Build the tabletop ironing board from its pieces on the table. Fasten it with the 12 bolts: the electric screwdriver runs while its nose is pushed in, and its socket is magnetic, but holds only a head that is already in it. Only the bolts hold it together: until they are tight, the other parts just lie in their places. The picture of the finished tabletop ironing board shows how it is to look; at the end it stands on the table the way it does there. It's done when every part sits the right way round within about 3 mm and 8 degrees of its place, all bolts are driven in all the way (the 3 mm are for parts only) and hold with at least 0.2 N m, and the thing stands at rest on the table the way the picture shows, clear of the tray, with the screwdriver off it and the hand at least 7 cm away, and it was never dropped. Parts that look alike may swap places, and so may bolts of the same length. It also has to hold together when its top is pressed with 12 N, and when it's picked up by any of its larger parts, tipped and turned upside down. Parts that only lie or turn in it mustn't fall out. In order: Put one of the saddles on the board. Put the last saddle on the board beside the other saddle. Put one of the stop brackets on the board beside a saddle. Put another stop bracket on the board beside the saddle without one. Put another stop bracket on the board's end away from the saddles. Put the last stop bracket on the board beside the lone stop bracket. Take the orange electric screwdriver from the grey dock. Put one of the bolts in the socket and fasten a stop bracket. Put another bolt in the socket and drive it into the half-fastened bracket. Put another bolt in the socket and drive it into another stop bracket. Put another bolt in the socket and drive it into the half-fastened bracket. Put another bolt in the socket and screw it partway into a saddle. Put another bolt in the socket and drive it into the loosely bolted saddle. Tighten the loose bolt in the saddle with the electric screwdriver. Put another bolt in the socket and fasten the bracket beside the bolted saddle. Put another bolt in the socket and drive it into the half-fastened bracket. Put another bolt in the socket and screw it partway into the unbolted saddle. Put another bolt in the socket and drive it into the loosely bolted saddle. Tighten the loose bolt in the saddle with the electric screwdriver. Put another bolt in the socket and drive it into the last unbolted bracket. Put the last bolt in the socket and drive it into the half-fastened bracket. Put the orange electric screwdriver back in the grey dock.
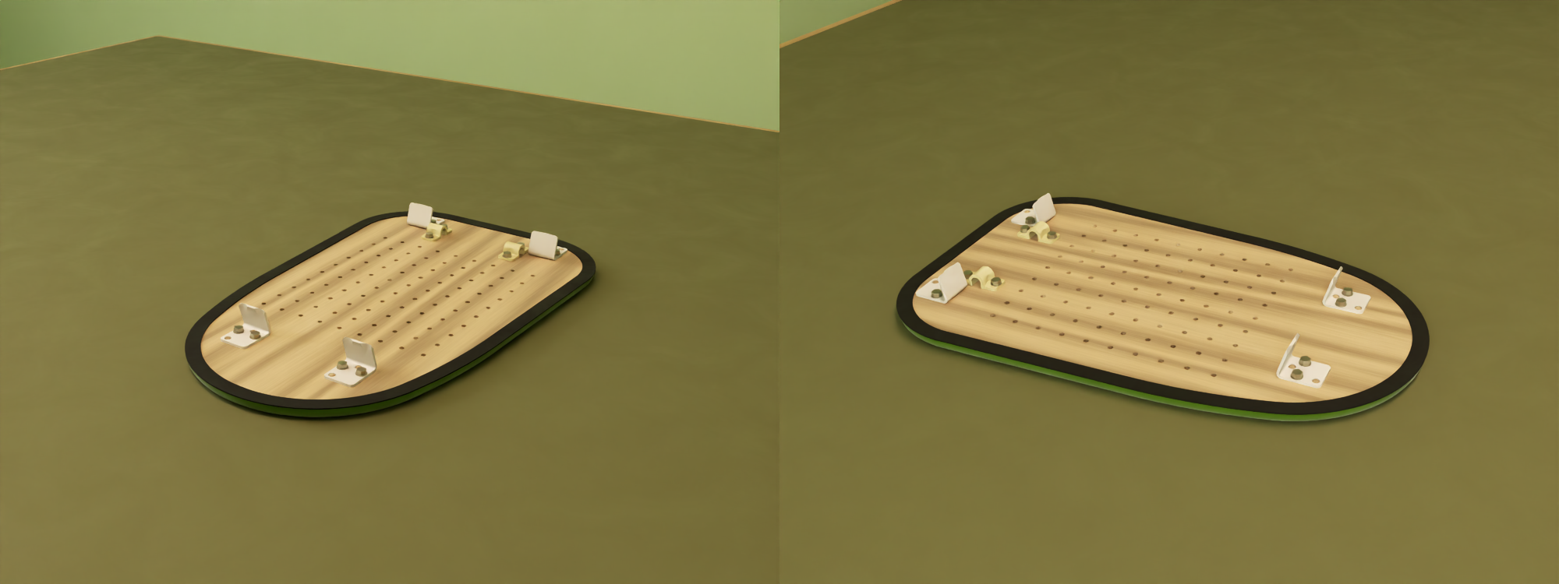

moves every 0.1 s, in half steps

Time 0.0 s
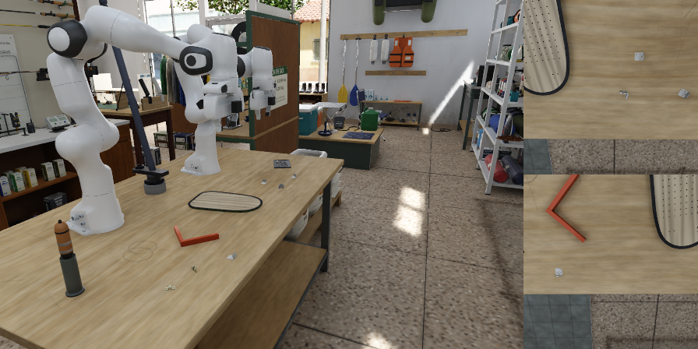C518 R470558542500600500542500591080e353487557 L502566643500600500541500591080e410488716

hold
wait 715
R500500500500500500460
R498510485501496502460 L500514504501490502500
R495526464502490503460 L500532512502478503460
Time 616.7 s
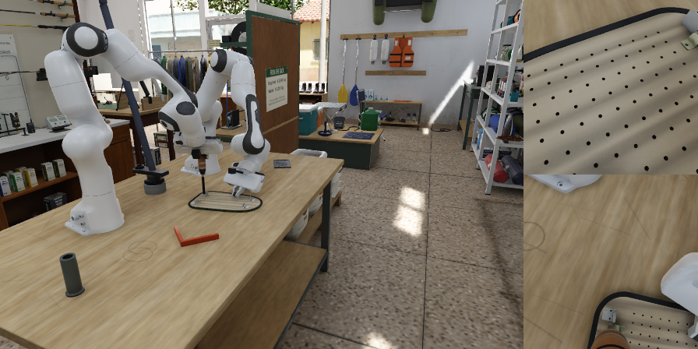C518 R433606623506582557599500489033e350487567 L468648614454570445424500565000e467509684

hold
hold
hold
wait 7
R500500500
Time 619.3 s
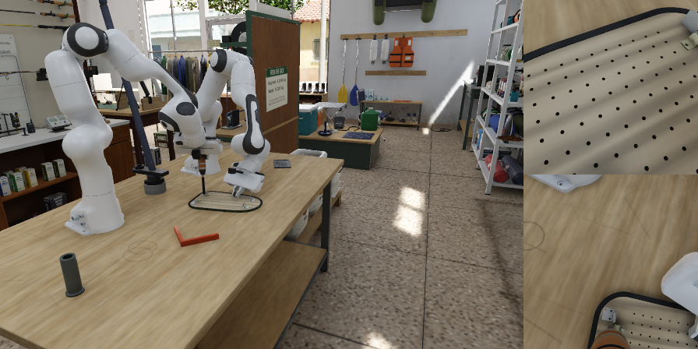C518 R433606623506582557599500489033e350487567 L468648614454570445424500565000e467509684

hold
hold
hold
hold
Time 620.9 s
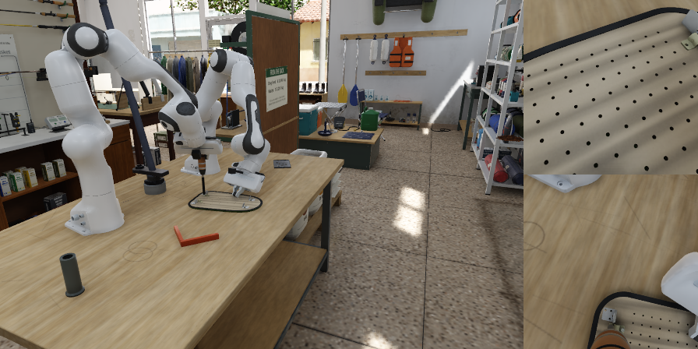C518 R433606623506582557599500489033e350487567 L468648614454570445424500565000e467509684

hold
hold
hold
hold
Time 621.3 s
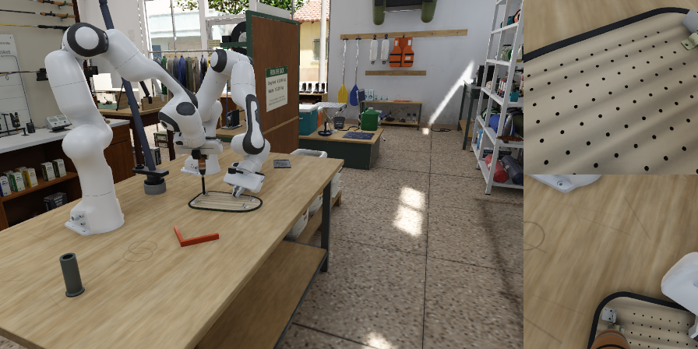C518 R433606623506582557599500489033e350487567 L468648614454570445424500565000e467509684

hold
hold
hold
hold
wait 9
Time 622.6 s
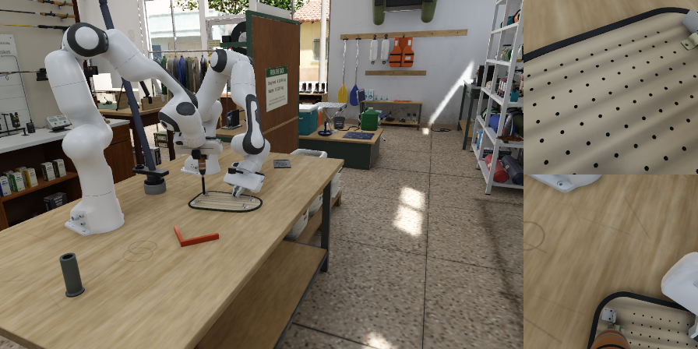C518 R433606623506582557599500489033e350487567 L468648614454570445424500565000e467509684

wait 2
R500500500
R500504500
R500506500
R500504500
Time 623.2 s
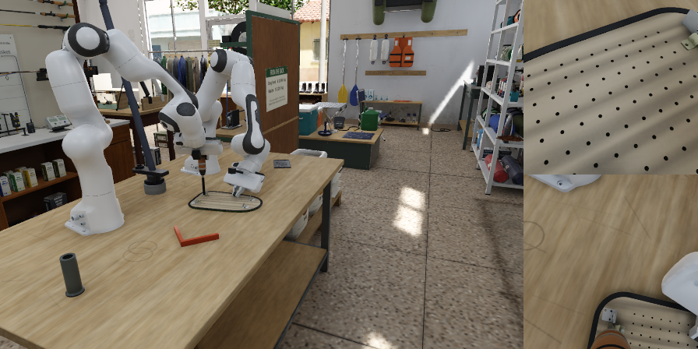C518 R433607623506582557599500489033e351488567 L468648614454570445424500565000e467509684

R500506500
R500508500
R499506503
R498506501
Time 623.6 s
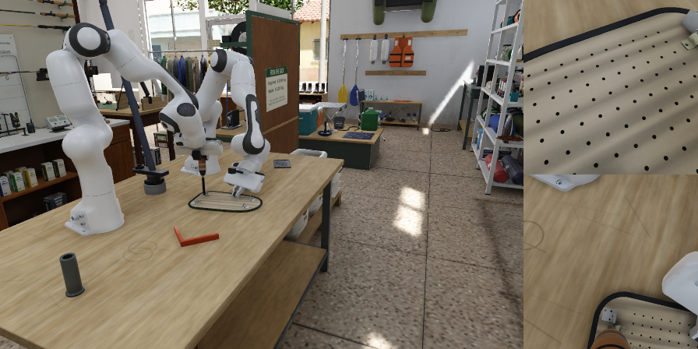C518 R433607623506582556599500489033e351488567 L468648614454570445424500565000e467509684

hold
R496506498
R498506497
R501506497
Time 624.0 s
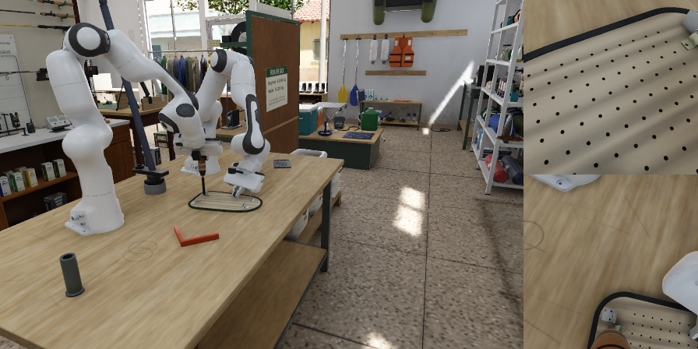C518 R433607623506582557599500489033e351488567 L468648614454570445424500565000e467509684

R503506501
hold
R499508503
hold
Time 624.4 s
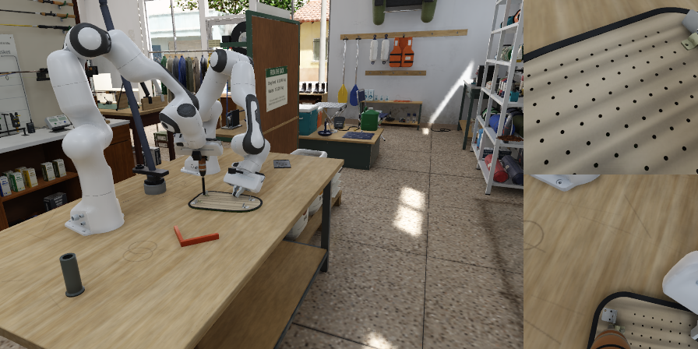C518 R433608623506582556599501489033e352488567 L468648614454570445424500565000e467509684

R497506502
hold
R497506499
hold
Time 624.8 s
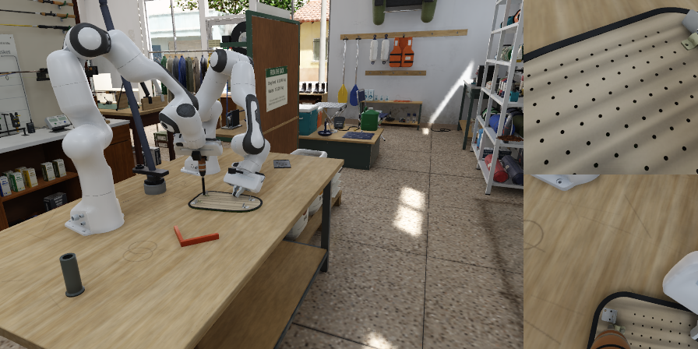C518 R433608623506582557599500489033e352488567 L468648614454570445424500565000e467509684

R500508500
hold
hold
hold
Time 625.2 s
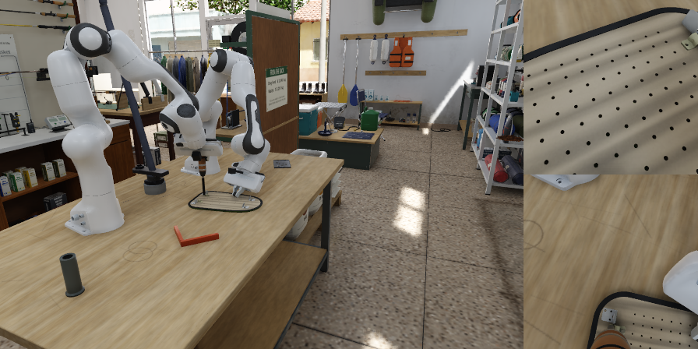C518 R433608623506582557599501489033e352488567 L468648614454570445424500565000e467509684

hold
hold
hold
hold
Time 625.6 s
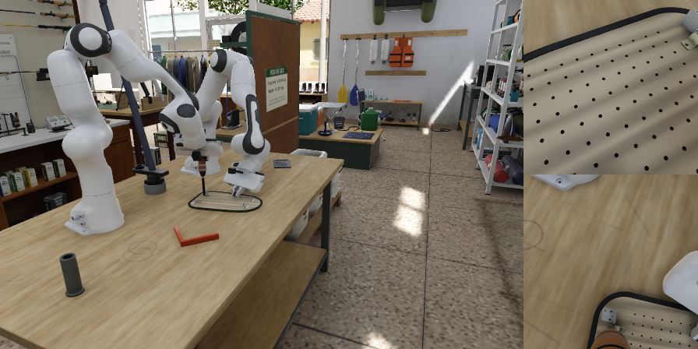C518 R433608623506582557599501489033e352488567 L468648614454570445424500565000e467509684

hold
hold
hold
R500508500
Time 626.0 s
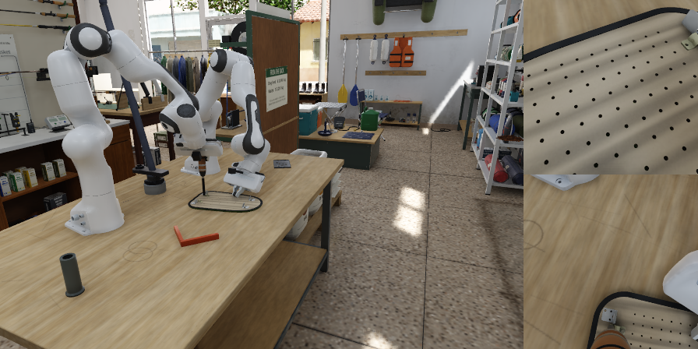C518 R433608623506582557599501489033e352488567 L468648614454570445424500565000e467509684

hold
hold
R497506499
hold
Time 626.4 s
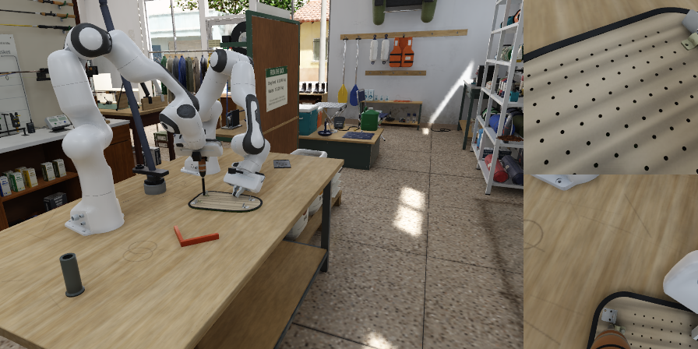C518 R433609623506582557599500489033e353488567 L468648614454570445424500565000e467509684

hold
R500506500
hold
hold
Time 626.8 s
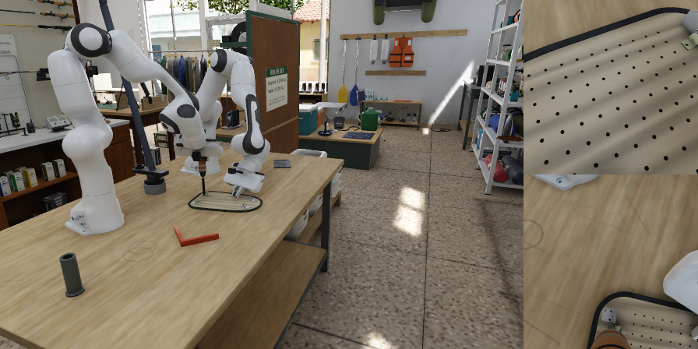C518 R433608623506582557599501489033e353488567 L468648614454570445424500565000e467509684

hold
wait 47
R498498501
R497490499
R499484498
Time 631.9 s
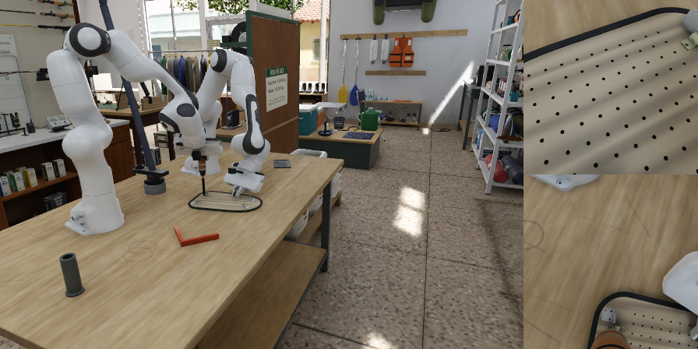C518 R433608623506582557599500489033e351488567 L468648614454570445424500565000e467509684

R502478499
R510480497
R517492493
R521500492
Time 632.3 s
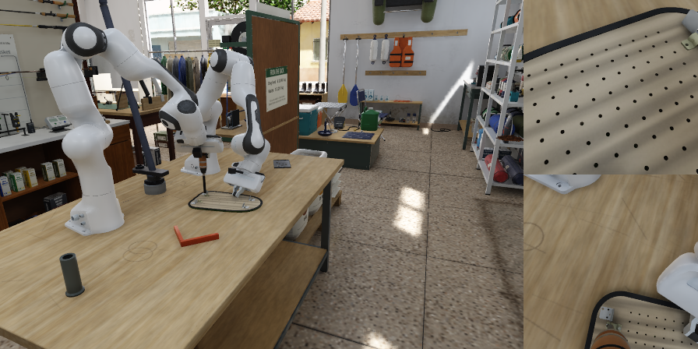C518 R434605622506582556599500489033e349487566 L468648614454570445424500565000e467509684

R522502494502502499500
R516504495
R505508497
R502510499
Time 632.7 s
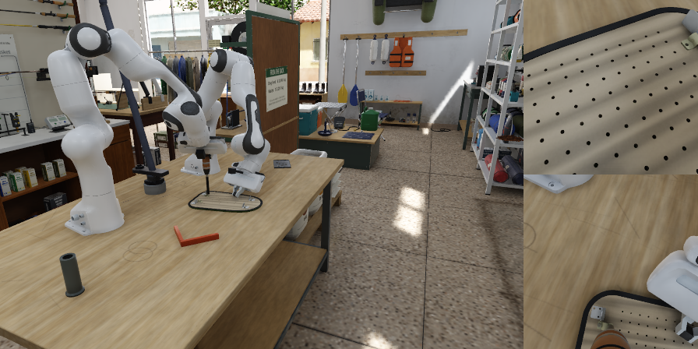C518 R438606621507582557599500488033e353488566 L468648614454570445424500565000e467509684

R500508500
R500506500
R500506500
R500504500
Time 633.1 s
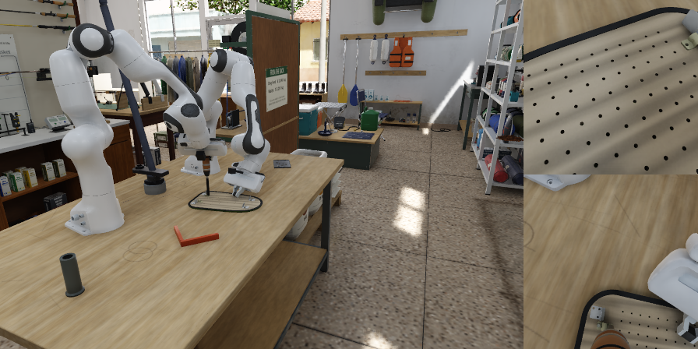C518 R438607621507582557599500488033e355488566 L468648614454570445424500565000e467509684

R500504500
hold
R500504500
hold
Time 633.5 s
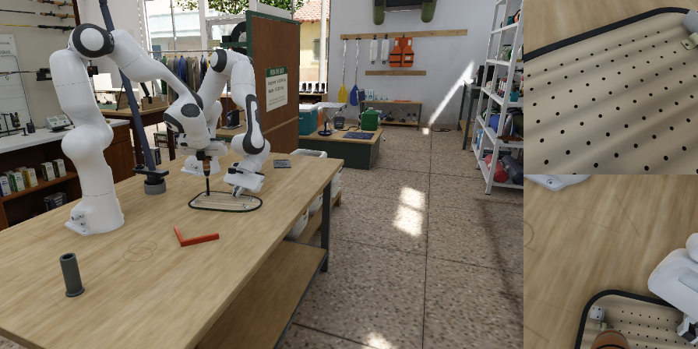C518 R438607621507582557599500488033e355488566 L468648614454570445424500565000e467509684

R500506500
hold
hold
hold
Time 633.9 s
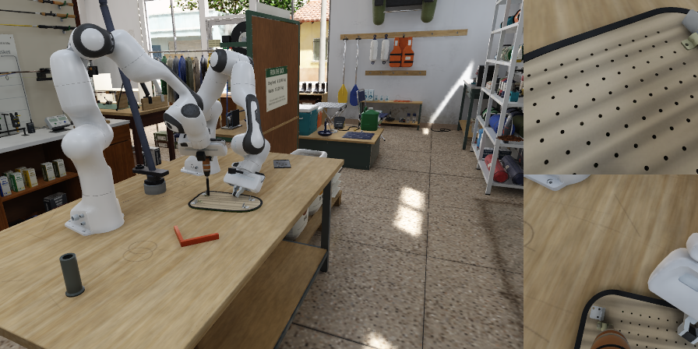C518 R438608621506582557599500488033e355488566 L468648614454570445424500565000e467509684

R500506500
hold
hold
hold
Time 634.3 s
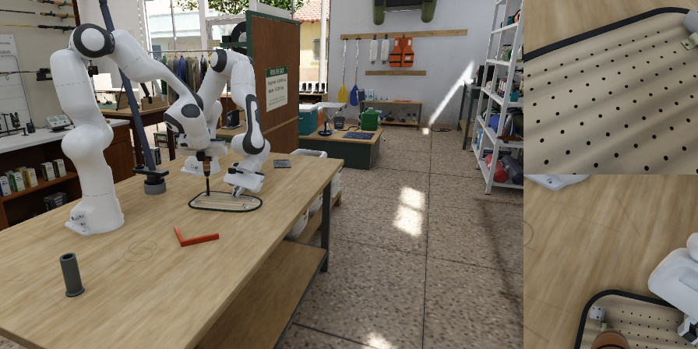C518 R438608621506582557599500488033e356488566 L468648614454570445424500565000e467509684

hold
R500506500
hold
hold
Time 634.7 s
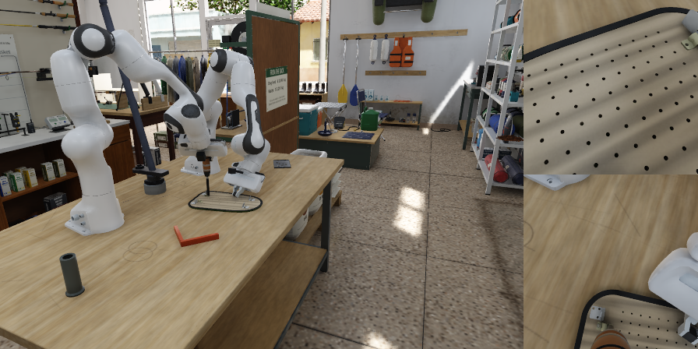C518 R438608621506582557599500488033e356488566 L468648614454570445424500565000e467509684

R500506500
hold
hold
hold
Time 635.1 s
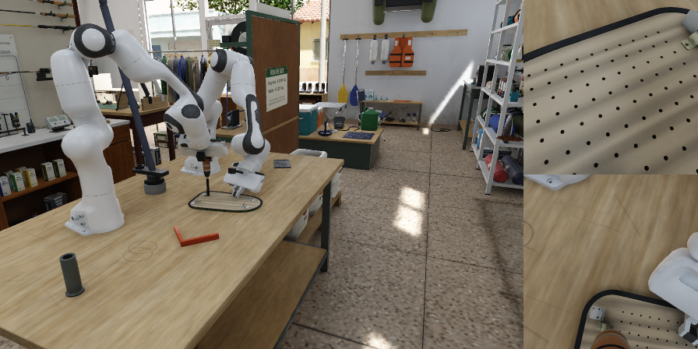C518 R438608621506582557599500489033e356488566 L468648614454570445424500565000e467509684

hold
R499506498
hold
R500506500
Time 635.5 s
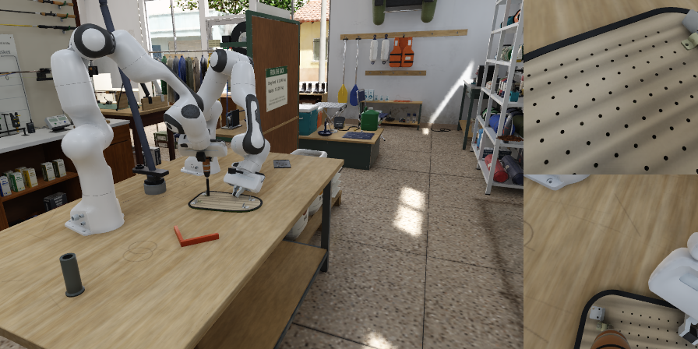C518 R438608621506582557599500488033e356488566 L468648614454570445424500565000e467509684

hold
hold
hold
R498506501
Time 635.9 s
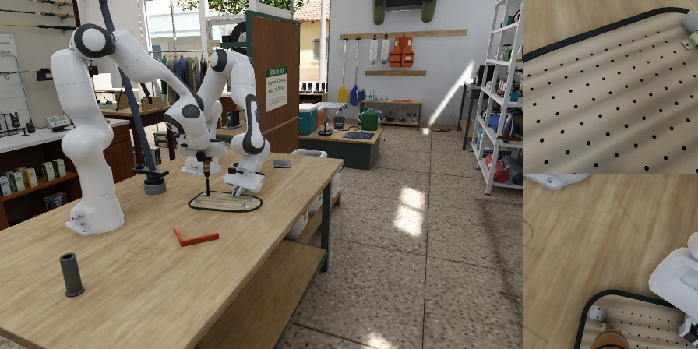C518 R438608621506582557599500489033e356488566 L468648614454570445424500565000e467509684

hold
R500506500
hold
hold
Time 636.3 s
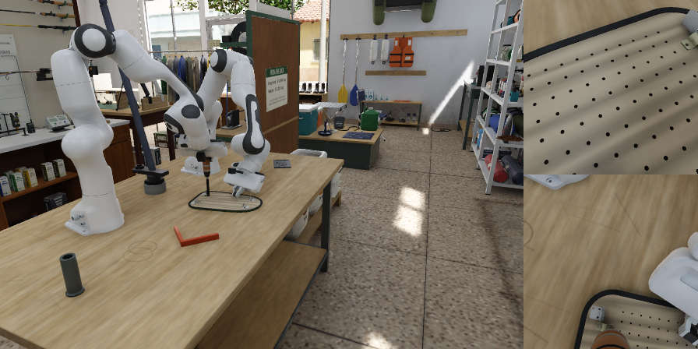C518 R438609621506582557599500489033e357488567 L468648614454570445424500565000e467509684

hold
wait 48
R498502501
R498494501
R497486499
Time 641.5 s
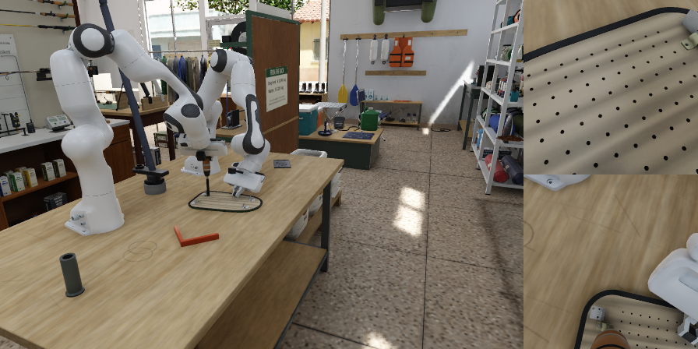C518 R438608621506582557599500488033e355488566 L468648614454570445424500565000e467509684

R499480498
R500466500
R501456497
R499452494 L498506501
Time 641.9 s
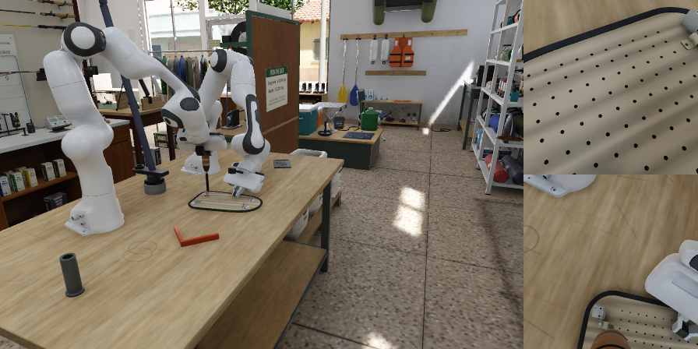C518 R438600621507582557599500488033e349487566 L468648614454570445424500565000e467509684

R499460487 L499494503
R500474484 L505478509
R501486490 L518456520
L539446531502506499514
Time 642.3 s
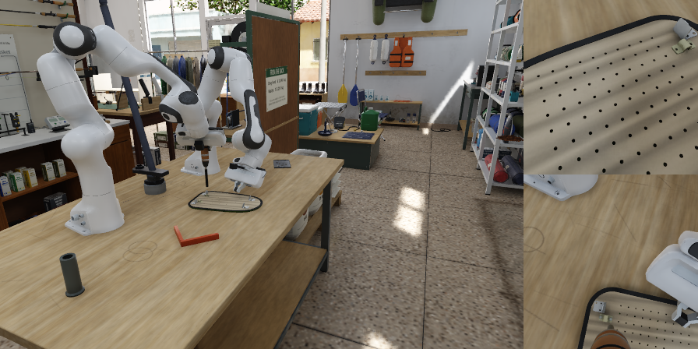C518 R438596618507582557599500488033e342487565 L471641617453570446424500565000e464505687

L564450530505516497509
L584464525506528494500
L599478519507536492500
L606486520508538491500
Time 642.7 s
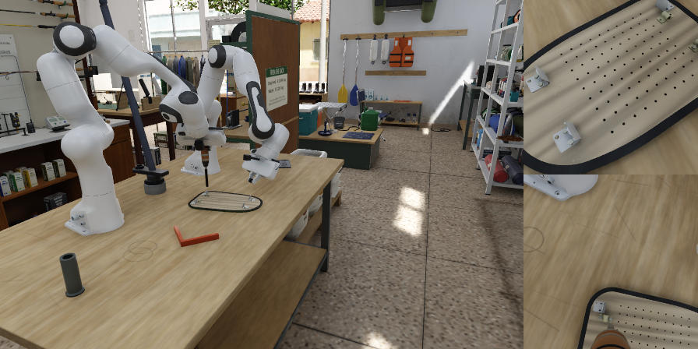C518 R438596619507582557599500488033e342487565 L489634621447575460440500580008e463503692

L605490522509540488500
L605492529508542486500
L603494535505542485500
L602494540505542485500
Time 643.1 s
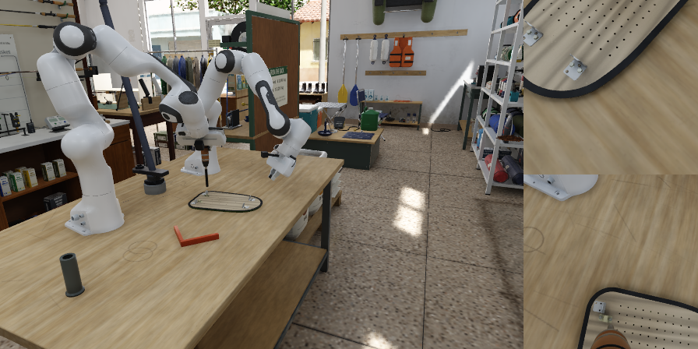C518 R438596619507582557599500488033e342487565 L512633628445582481468500595008e470508691

L597496548504544486500
L592496555503544485500
L586496566502544483500
L579496570500544484500
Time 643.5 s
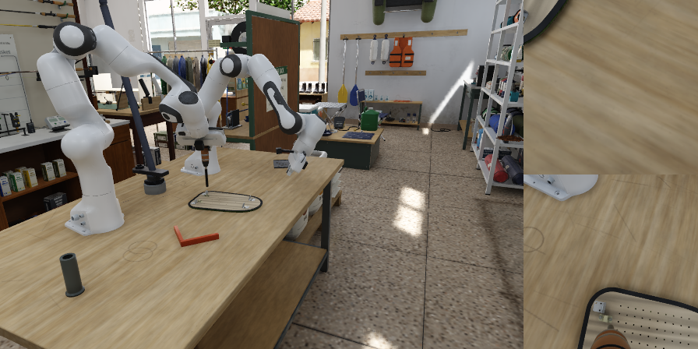C518 R438596619507582557599500488033e342487565 L531631641452588500501500600008e475512691

L573498578500544484500
L567500584498544485500
L560500588495542484500
L552504594495542484500
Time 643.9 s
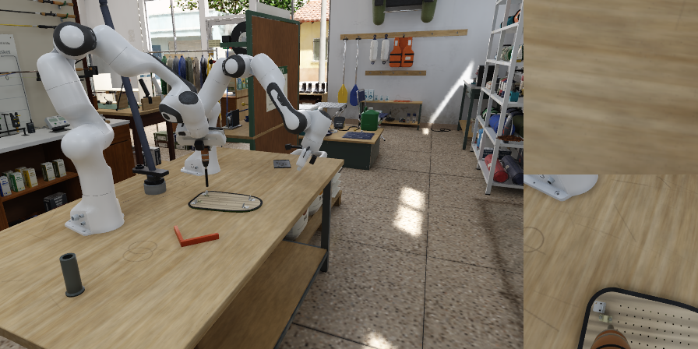C518 R438596619507582557599500488033e342487565 L545632659464592512533501594008e477513695

L545504599495542484500
L536504602494542485500
L528502604492544486500
L518502603490544487500
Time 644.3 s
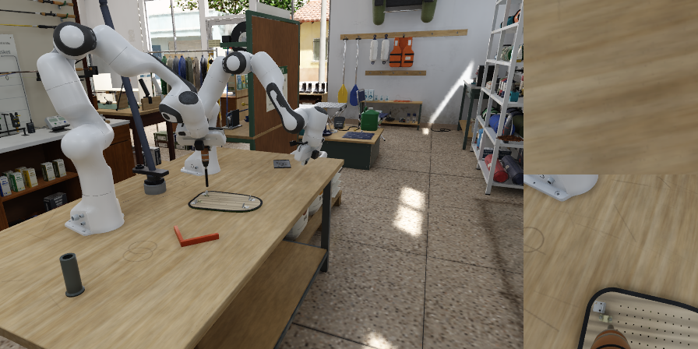C518 R438596619507582557599500488033e342487565 L553632681478596517562500578008e476509702

L506504605490544487500
L492506606489544488500
L481508603487542489500
L470510600488540491500
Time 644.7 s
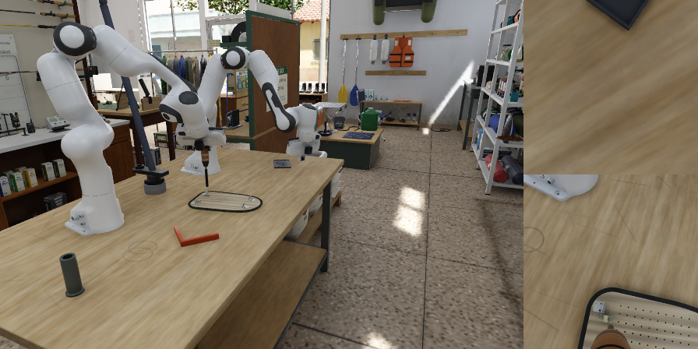C518 R438596619507582557599500488033e342487565 L550634704492599513584500554008e472503711

L459510597489540493500
L451510595487538494500
L449512592488536495500
L451514586488534495500
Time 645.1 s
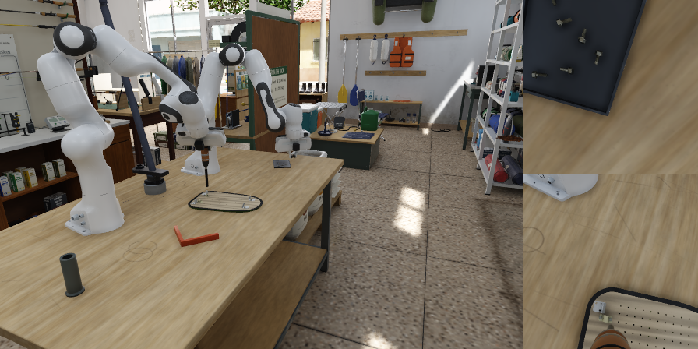C518 R438596619507582557599500488033e342487565 L540636724499600506596499527008e466499721

L456520576489532497500
L464526562490524499500
L476536539494516501500
L488540519498508501500
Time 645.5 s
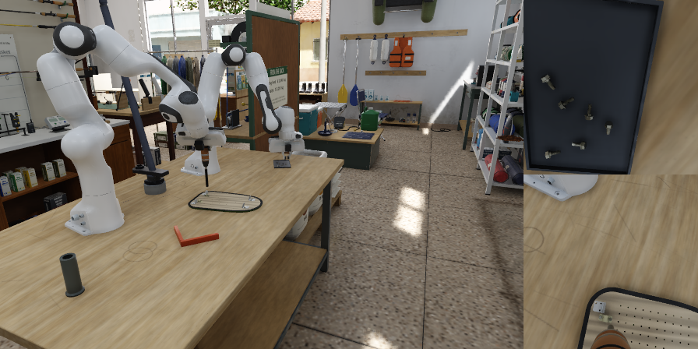C518 R438596618507582557599500488033e342487565 L534641735501600500599499511008e466500729

L494538506
L499526503
L500514500
hold
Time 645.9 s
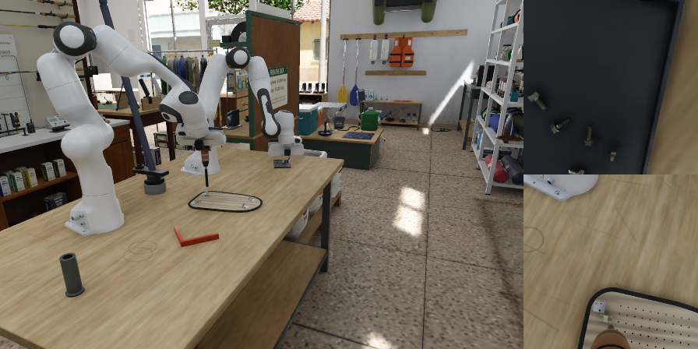C518 R438596619507582557599500488033e342487565 L533647736500600500599500510008e471503730

hold
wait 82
L500502500500502500500
L501508502500510500500
L499514503500514500500
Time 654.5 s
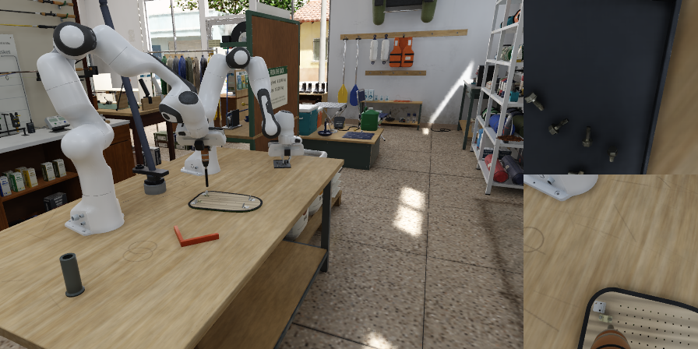C518 R438596619507582557599500488033e342487565 L533648736500600500600500507008e471504730

L499514503500510500500
L500510500
L502506499
L499506498
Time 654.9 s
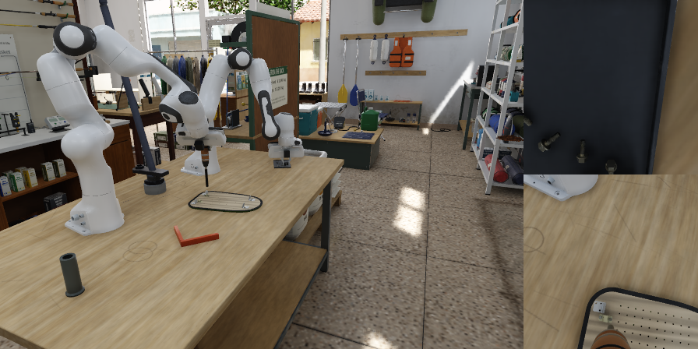C518 R438596619507582557599500488033e342487565 L533650736500600500600500503008e473505731

L500504500
hold
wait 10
L500500500500500500497
hold
